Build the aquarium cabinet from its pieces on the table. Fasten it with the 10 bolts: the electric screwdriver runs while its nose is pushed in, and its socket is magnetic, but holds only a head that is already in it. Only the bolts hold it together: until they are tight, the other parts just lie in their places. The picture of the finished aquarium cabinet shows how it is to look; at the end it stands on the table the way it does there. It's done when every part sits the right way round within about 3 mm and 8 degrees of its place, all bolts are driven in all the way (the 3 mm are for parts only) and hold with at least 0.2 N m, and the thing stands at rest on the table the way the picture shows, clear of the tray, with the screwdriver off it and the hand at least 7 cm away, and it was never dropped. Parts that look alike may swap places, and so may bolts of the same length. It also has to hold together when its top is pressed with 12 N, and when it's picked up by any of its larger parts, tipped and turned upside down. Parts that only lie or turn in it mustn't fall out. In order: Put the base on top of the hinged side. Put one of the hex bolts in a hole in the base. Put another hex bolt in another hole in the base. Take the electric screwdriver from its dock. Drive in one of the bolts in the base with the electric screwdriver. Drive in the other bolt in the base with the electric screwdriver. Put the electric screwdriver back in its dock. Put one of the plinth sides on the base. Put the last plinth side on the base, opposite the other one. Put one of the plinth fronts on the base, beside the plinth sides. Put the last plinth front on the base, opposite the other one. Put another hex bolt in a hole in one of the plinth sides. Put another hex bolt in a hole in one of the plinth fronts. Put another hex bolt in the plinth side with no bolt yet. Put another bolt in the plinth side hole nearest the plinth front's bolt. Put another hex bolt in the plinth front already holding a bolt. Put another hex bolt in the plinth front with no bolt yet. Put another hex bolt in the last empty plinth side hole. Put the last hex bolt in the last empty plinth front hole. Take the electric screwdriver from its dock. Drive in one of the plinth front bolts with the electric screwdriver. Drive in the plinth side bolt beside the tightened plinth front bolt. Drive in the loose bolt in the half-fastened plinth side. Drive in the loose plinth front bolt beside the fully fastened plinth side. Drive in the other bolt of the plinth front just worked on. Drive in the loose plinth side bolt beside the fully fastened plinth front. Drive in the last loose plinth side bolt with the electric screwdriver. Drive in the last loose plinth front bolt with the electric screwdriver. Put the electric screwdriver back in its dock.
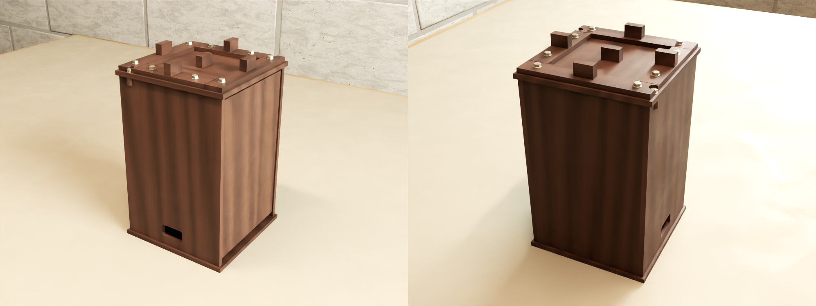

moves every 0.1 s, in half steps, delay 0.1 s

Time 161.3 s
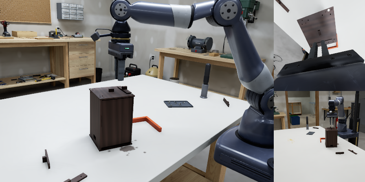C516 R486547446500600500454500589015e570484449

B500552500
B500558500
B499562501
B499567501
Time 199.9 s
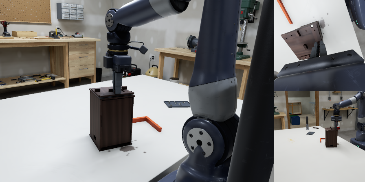C516 R487555434500600500546500411006e541466377

R502504501
R502504501
hold
R500502500
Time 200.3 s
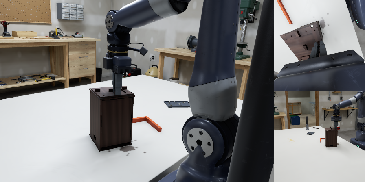C516 R487556434500600500546500411006e541466378

hold
R502502501
hold
R500500500
hold
hold
R502500501
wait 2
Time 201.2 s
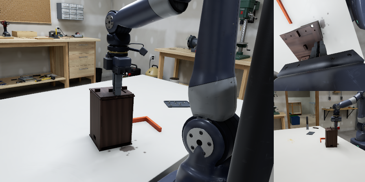C516 R487556434500600500546500411006e541466378

hold
R502500501500500500515
R502500501500500500509
hold
hold
